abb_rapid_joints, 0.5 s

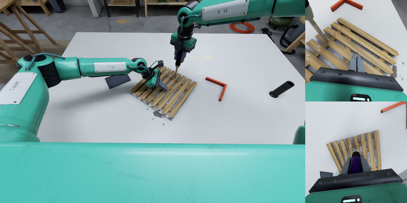R joints 113 23 -126 86 -66 67 91, 657 -138 176, 0 -1 -100, -64 -77 0, 29. L joints 76 25 -100 90 -68 40 -52, 558 -69 46, -12 -69 -71, -98 18 0, 2. Torso joints 593. Base. Camera 125 0 608, 52 0 -86, 1 -100 0
T_ROB_R: MoveAbsJ [112.7,22.8,-126.2,85.6,-65.6,66.6,90.9], vmax, fine, tool0;
T_ROB_R: g_MoveTo 29.2;
T_ROB_L: MoveAbsJ [76.0,24.7,-100.0,90.1,-68.2,39.8,-52.1], vmax, fine, tool0;
T_ROB_L: g_MoveTo 1.7;
Set_torso [592.8];
Set_base [0.0,0.0,0.0];

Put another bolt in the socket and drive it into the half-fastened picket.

T_ROB_R: MoveAbsJ [112.6,22.7,-126.3,85.5,-65.6,66.6,90.9], vmax, fine, tool0;
T_ROB_R: g_MoveTo 0.0;
T_ROB_L: MoveAbsJ [75.7,24.6,-100.1,90.0,-68.4,39.5,-52.2], vmax, fine, tool0;
T_ROB_L: g_MoveTo 0.0;
